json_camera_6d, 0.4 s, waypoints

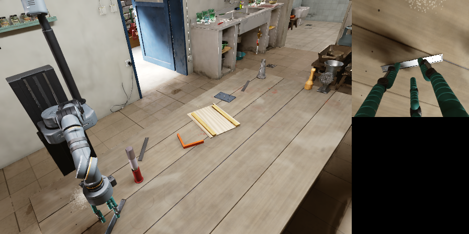R -285 421 912, 10 81 57, -28 -53 80, 54. Base. Camera 1657, -10 -81 -58
{"arm": {"position": [-0.285, 0.421, 0.912], "rotation": [-0.954, 0.241, -0.176, -0.282, -0.531, 0.799], "gripper": 0.054}, "base": [0.000, 0.000, 0.000]}

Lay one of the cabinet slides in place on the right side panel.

{"arm": {"position": [-0.284, 0.456, 0.938], "rotation": [-0.954, 0.245, -0.173, -0.282, -0.537, 0.795], "gripper": 0.054}, "base": [0.000, 0.000, 0.000]}
